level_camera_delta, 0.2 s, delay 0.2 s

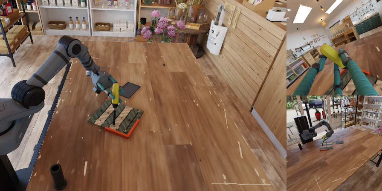R -81 639 838, 56 -5 -83, -81 -23 -54, 45. Base. Camera 802, 4 60 80, 100 -6 0

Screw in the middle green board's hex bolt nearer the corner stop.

R473486472529500498485
